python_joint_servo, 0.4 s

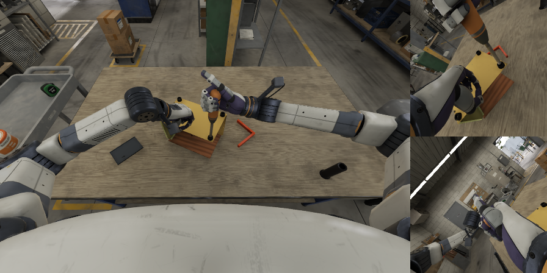R joints 68 50 -91 113 21 33 137, 404 16 427, -60 79 14, 80 58 14, 0, tips 66 95 79, 21 35 71, 5 30 65, -11 28 62, -28 41 73. L joints 47 43 -57 125 50 -72 24, 457 80 241, 0 0 -100, -71 71 0, 0, tips 17 -42 107, 20 -52 108, 7 -45 66, -10 -42 59, -21 -41 53. Torso joints 782. Base. Head 0 58. Camera 119 0 719, 53 0 -85, 0 -100 0
right.servo_j([1.192, 0.869, -1.588, 1.975, 0.372, 0.568, 2.395])
right.gripper.move(0.000)
right.move_thumb(0.066, 0.095, 0.079)
right.move_index(0.021, 0.035, 0.071)
right.move_middle(0.005, 0.030, 0.065)
right.move_ring(-0.011, 0.028, 0.062)
right.move_little(-0.028, 0.041, 0.073)
left.servo_j([0.812, 0.759, -0.995, 2.184, 0.872, -1.263, 0.418])
left.gripper.move(0.000)
left.move_thumb(0.017, -0.042, 0.107)
left.move_index(0.020, -0.052, 0.108)
left.move_middle(0.007, -0.045, 0.066)
left.move_ring(-0.010, -0.042, 0.059)
left.move_little(-0.021, -0.041, 0.053)
torso.move(0.782)
base.move(0.000, 0.000, 0.000)
head.move(-0.001, 1.011)

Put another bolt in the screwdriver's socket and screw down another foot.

right.servo_j([1.194, 0.869, -1.593, 1.968, 0.366, 0.574, 2.394])
right.move_thumb(0.064, 0.096, 0.080)
right.move_index(0.022, 0.036, 0.067)
right.move_middle(0.005, 0.034, 0.059)
right.move_ring(-0.011, 0.031, 0.057)
right.move_little(-0.028, 0.042, 0.071)
left.servo_j([0.812, 0.759, -0.995, 2.185, 0.871, -1.263, 0.418])
left.move_thumb(0.018, -0.046, 0.104)
left.move_index(0.020, -0.049, 0.106)
left.move_little(-0.022, -0.041, 0.054)
